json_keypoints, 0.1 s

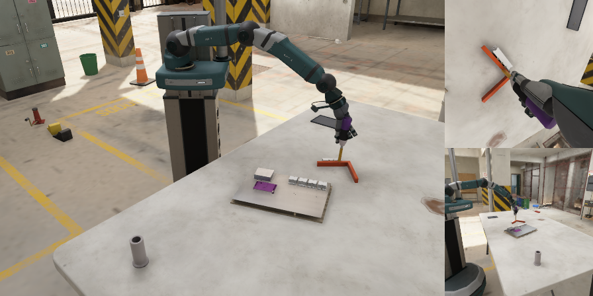R 382 721 147, 75 42 -51, -65 35 -68, 0, tips 73 90 79, 22 55 87, 5 44 73. Base. Camera 1692 394 815, -87 -12 -48, -11 99 -4
{"arm": {"points": [291.4, 670.9, 208.1, 388.4, 717.2, 153.9, 375.5, 724.2, 140.4], "thumb": [73.4, 90.4, 78.9], "index": [22.3, 54.9, 86.5], "middle": [5.1, 43.6, 73.0]}, "base": [0.0, 0.0, 0.000]}

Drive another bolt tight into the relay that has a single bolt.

{"arm": {"points": [284.4, 664.2, 214.0, 381.3, 710.5, 159.6, 368.3, 717.5, 146.0], "thumb": [64.0, 95.6, 79.5], "index": [22.6, 53.0, 82.0], "middle": [5.0, 44.5, 67.6]}}
